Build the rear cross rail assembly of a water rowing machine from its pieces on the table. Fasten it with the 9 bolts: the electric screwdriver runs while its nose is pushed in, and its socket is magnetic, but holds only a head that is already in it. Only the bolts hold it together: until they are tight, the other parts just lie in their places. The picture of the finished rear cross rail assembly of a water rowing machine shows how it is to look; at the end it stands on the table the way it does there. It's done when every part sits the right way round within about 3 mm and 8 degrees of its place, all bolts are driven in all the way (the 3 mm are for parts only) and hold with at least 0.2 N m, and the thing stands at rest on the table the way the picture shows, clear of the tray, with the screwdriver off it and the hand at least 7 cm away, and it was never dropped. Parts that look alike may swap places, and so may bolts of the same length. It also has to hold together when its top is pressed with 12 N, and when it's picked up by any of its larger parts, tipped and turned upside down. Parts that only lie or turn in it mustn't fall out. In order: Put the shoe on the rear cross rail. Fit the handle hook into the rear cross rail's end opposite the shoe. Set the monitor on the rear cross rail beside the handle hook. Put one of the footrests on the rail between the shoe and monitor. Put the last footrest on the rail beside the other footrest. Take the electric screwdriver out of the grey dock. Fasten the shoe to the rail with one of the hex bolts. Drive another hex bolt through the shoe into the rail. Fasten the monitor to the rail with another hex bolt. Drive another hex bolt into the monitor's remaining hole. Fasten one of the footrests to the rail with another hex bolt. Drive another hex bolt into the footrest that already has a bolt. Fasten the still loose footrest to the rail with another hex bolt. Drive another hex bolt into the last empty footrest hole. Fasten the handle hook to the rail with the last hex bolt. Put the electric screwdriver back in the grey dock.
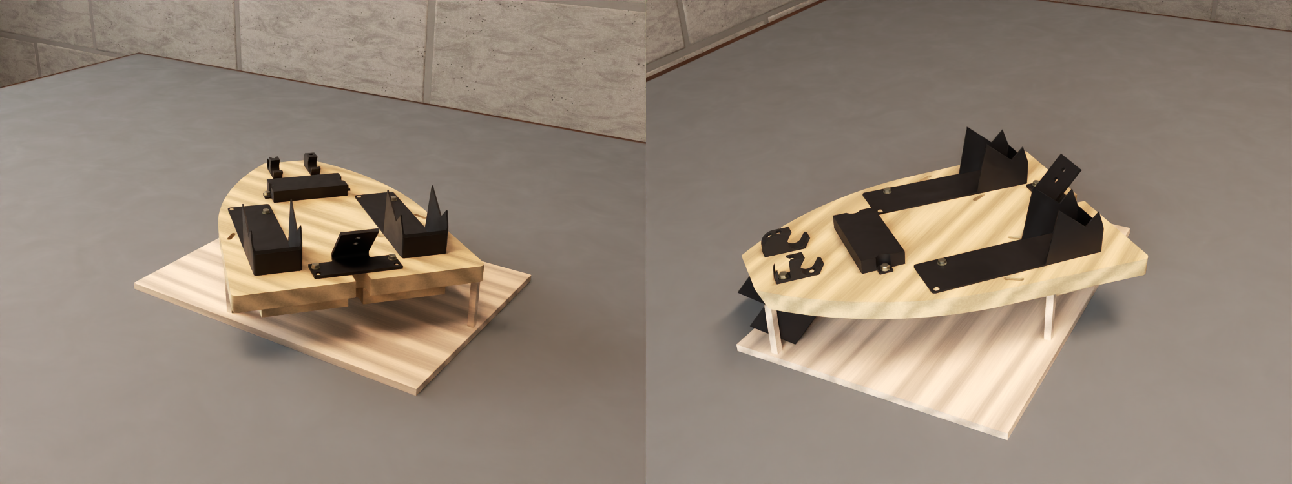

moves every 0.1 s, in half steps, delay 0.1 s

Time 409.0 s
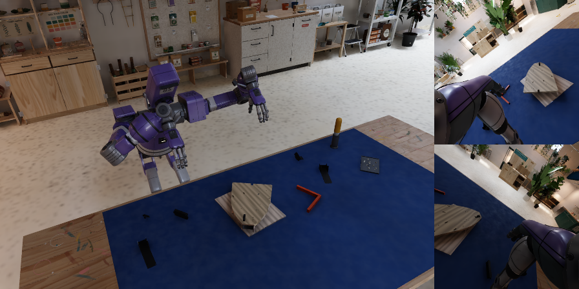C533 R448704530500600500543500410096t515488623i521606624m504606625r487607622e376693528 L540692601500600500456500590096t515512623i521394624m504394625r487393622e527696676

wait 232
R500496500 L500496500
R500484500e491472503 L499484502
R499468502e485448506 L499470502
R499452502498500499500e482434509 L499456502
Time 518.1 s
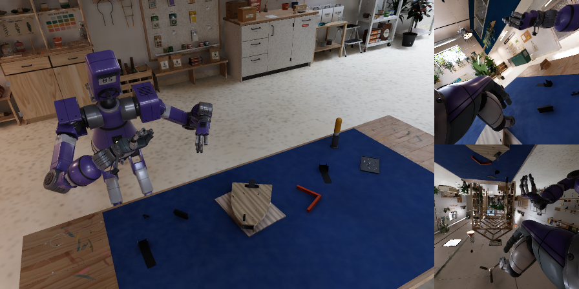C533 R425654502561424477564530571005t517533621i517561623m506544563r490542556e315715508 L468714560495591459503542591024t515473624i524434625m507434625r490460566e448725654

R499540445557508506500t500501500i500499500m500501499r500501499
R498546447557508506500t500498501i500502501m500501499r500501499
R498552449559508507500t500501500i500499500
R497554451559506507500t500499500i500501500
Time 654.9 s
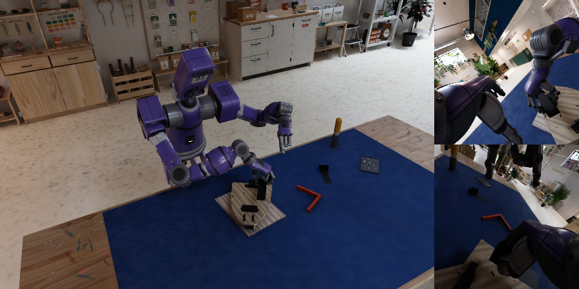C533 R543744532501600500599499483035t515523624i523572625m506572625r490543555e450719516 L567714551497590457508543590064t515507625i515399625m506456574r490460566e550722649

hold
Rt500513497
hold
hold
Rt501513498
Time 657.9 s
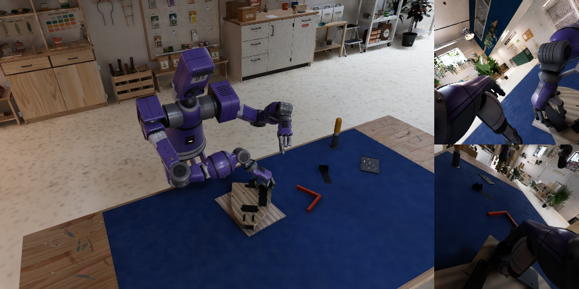C533 R545756535501600501599499484035t515523624i523572625m506572625r490543555e449715512 L567714551497590457508543590064t515507625i515399625m506456574r490460566e550722649

hold
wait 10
R500500500502498501500
R503502499
R503504499
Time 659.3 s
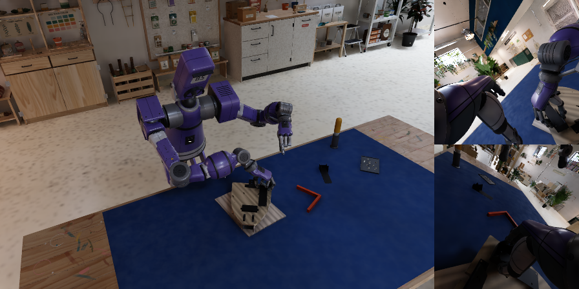C533 R545757536501600501599499485035t515523624i523572625m506572625r490543555e449714512 L567714551497590457508543590064t515507625i515399625m506456574r490460566e550722649

R502506501
R500506500
R500506500
R500506500
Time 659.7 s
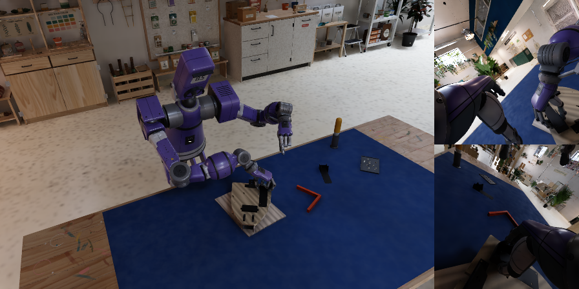C533 R545758535501600501599499485035t515523624i523572625m506572625r490543555e449715512 L567714551497590457508543590064t515507625i515399625m506456574r490460566e550722649

hold
R500504500
Rt500512498i500492498m500494499
R500504500
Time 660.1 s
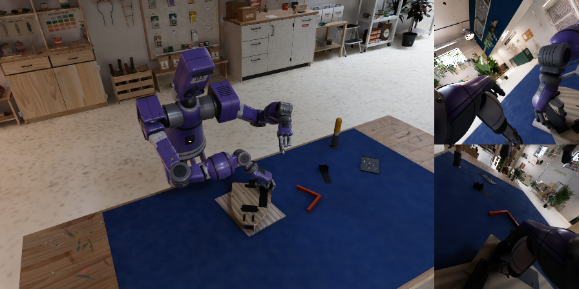C533 R545758535501600501599499485032t515524624i523571625m506571624r490543555e449715512 L567714551497590457508543590064t515507625i515399625m506456574r490460566e550722649

Ri500492498
Rt500509498i499494499
Rt501508498i499496500m500496499
Rt501506499i499498500m500498500
Rt501504499i500498500r500500501
Rt501502500i500498500m500499500r500499503
Ri500498500r500499504
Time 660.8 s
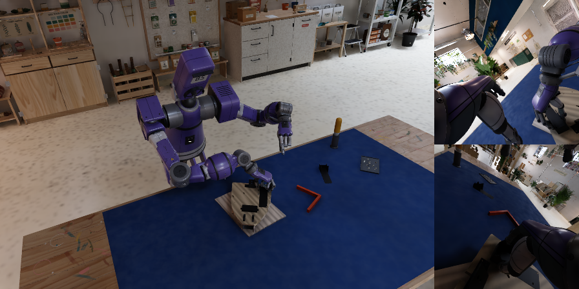C533 R545759535501600501599499485029t515526624i523570625m506570625r490543555e449715512 L567714551497590457508543590064t515507625i515399625m506456574r490460566e550722649

Rt500501500m500499500r500499504e496560545
Rt500501500i500499500r500500501
Rt499500500i500500499m500500499r500500498e499522516
Rt500499500i500501500m500501500
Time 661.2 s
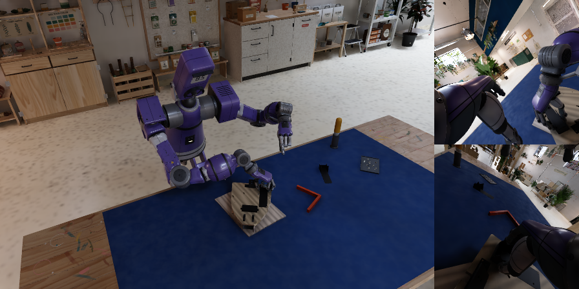C533 R545759536501600502599499485031t515525624i524570626m506570625r490542560e449723518 L567714551497590457508543590064t515507625i515399625m506456574r490460566e550722649

Rt500499500i500502500m500502500
Rt500498499i500503500m500503500
Rt500497500i500503500m500503500
Rt500491500i500508500m500508500r500499504
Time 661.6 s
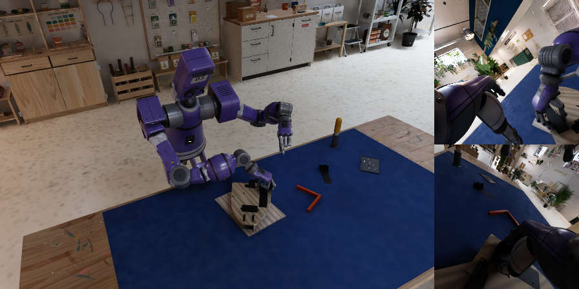C533 R545759535501600501599499485034t515523624i524572625m506572625r490542557e449722517 L567714551497590457508543590064t515507625i515399625m506456574r490460566e550722649

Rt500491500r500499505
Rr500499506
Ri500502500m500502500r500499505
hold
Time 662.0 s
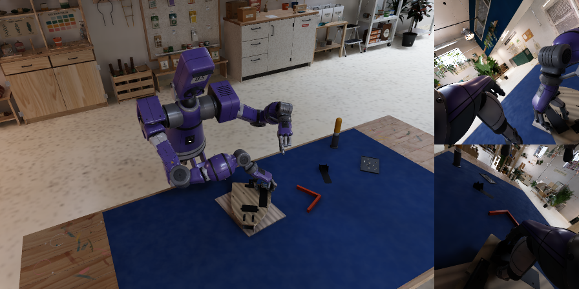C533 R545759535501600501599499485050t515514624i524580625m506580625r490541562e449722517 L567714551497590457508543590064t515507625i515399625m506456574r490460566e550722649

Rr500500502
hold
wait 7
R500492500e503488490
R500482500
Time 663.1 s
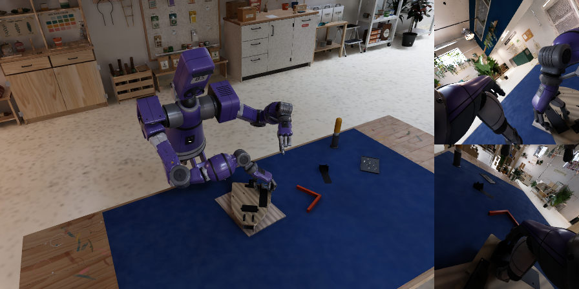C533 R545759535501600501599499485052t515513624i524580625m506580625r490540566e449722517 L567714551497590457508543590064t515507625i515399625m506456574r490460566e550722649

R502470501e507466479
R502462501e509454473
R499456496e508446469
R492456491t500499500i500501500m500501500e501450471
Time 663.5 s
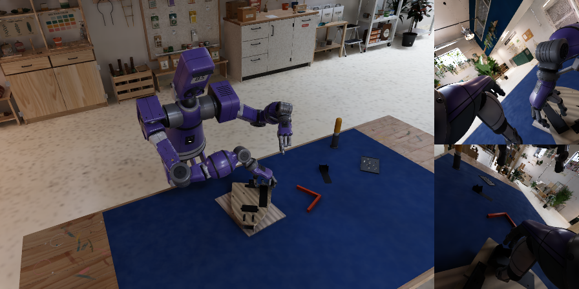C533 R545753536501600501599499485052t515513624i524580625m506580625r490540566e450715513 L567714551497590457508543590064t515507625i515399625m506456574r490460566e550722649

R486454479
R480456466t500498500i500502500m500502500
R478466465
R483476474
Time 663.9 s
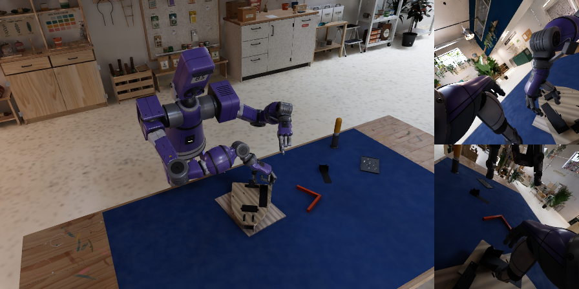C533 R543744531501600501599499485054t515512624i524581625m506581625r490540566e448707507 L567714551497590457508543590064t515507625i515399625m506456574r490460566e550722649

R492488487
R497496495
hold
hold
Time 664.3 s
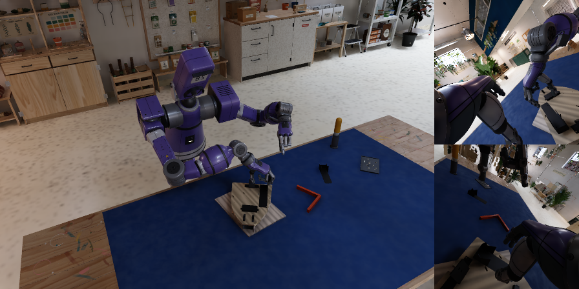C533 R540741528501600501599499485056t515512624i524582625m506582625r490540566e446706505 L567714551497590457508543590064t515507625i515399625m506456574r490460566e550722649

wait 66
B500501500
B500503500
B500507500
B500510500
B500513500
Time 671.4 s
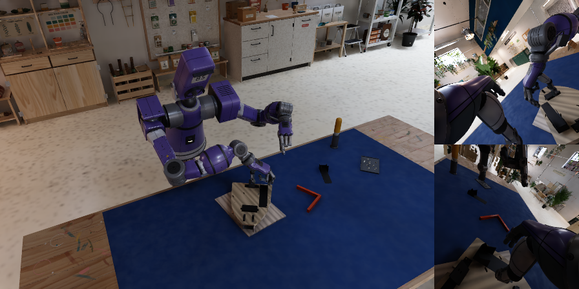C533 R541741528501600502599499485056t515511624i524582625m506582625r490540566e447706506 L568714551497590458508543590064t515507625i515399625m506456574r490460566e551722649

B499516500
B499520500
B500523500
B500525500
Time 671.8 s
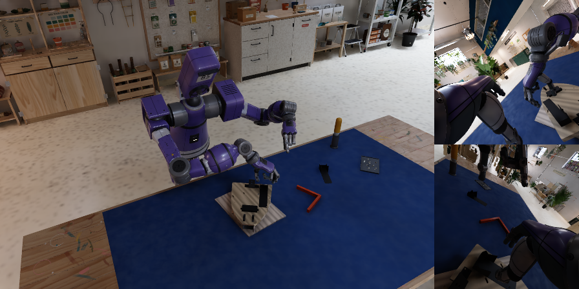C533 R547741531501600502599499485056t515511624i524582625m506582625r490540566e453706509 L574714554497590458508543590064t515507625i515399625m506456574r490460566e557722652

B500528500
B499529500
B499532500
B499534500
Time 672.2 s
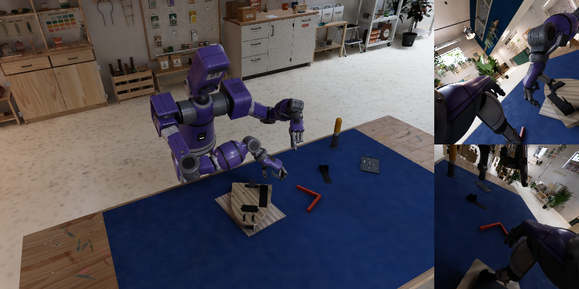C533 R557741536501600502599499485056t515511624i524582625m506582625r490540566e463706513 L584714559497590458508543590064t515507625i515399625m506456574r490460566e567722657

B499536500
B499537500
B500538500
B500540500
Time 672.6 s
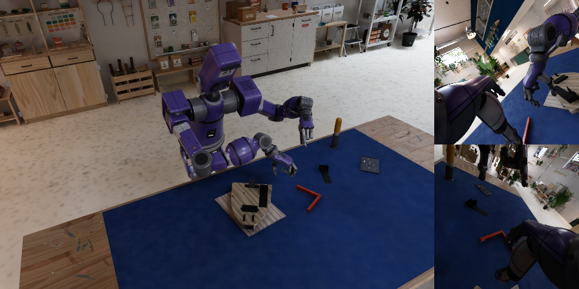C533 R571741543501600501599499485056t515511624i524582625m506582625r490540566e476706520 L597714566497590457508543590064t515507625i515399625m506456574r490460566e580722664

B499540500
B499541500
B499541500
B499541500
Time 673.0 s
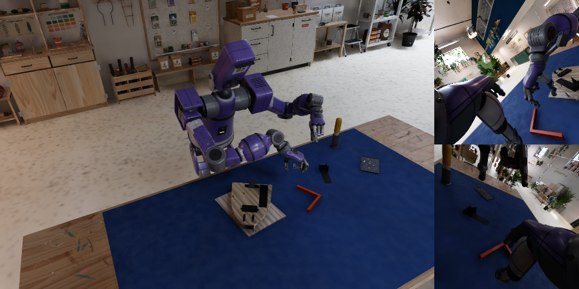C533 R586741550501600501599499485056t515511624i524582625m506582625r490540566e491706527 L613714573497590457508543590064t515507625i515399625m506456574r490460566e595722671

B499541500
B499541500
B499540500
B499539500
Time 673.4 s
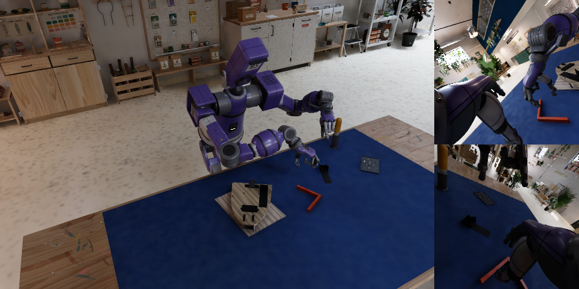C533 R601741557501600501599499485056t515511624i524582625m506582625r490540566e506706535 L628714581497590457508543590064t515507625i515399625m506456574r490460566e610722678

B500537500
B500536500
B499534500
B499532500
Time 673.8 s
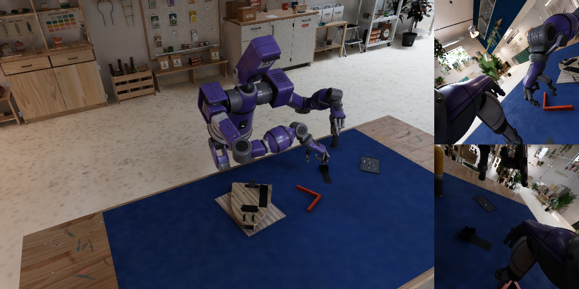C533 R615741564501600501599499485056t515511624i524582625m506582625r490540566e521706542 L642714588497590457508543590064t515507625i515399625m506456574r490460566e625722685

B499530500
B500528500
B500525500
B500523500
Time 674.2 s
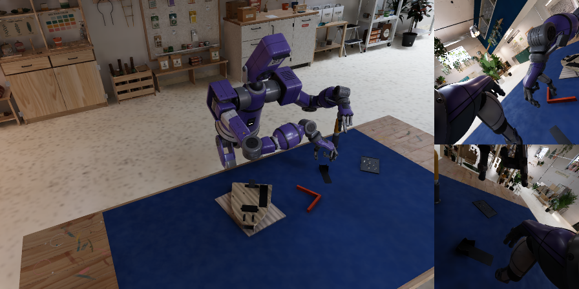C533 R627741570501600501599499485056t515511624i524582625m506582625r490540566e532706547 L654714593496590457508543590064t515507625i515399625m506456574r490460566e636722691

B499520500
B499517500
B499513500
B500510500
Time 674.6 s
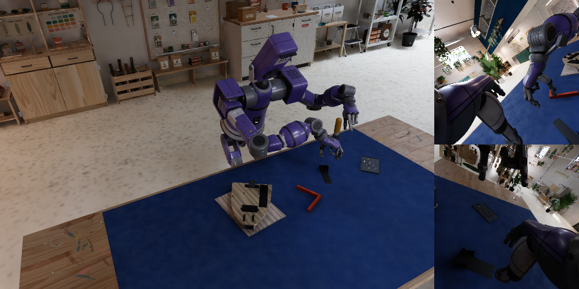C533 R634741574501600501599499485056t515511624i524582625m506582625r490540566e540706551 L661714597496590457508543590064t515507625i515399625m506456574r490460566e644722695

B500507500
hold
hold
hold
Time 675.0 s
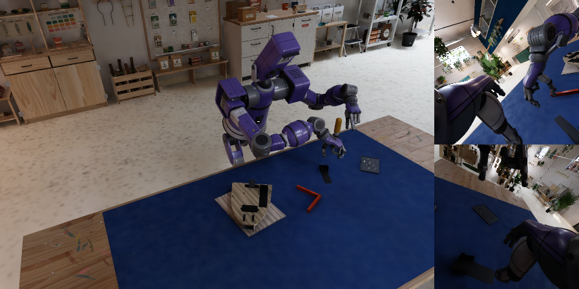C533 R637741575501600501599499485056t515511624i524582625m506582625r490540566e543706553 L664714598496590457508543590064t515507625i515399625m506456574r490460566e647722696

hold
hold
hold
hold
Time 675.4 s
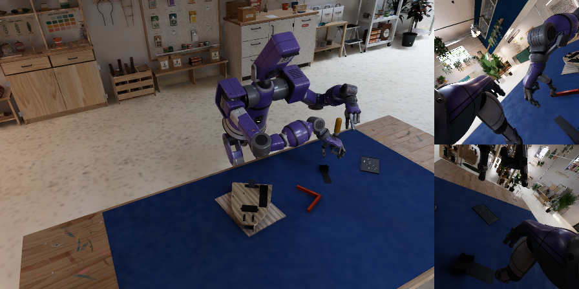C533 R637741575501600501599499485056t515511624i524582625m506582625r490540566e542706552 L664714598497590457508543590064t515507625i515399625m506456574r490460566e646722696

hold
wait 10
R496510507500498500500
R491526520500496500500
R485544533499494502500
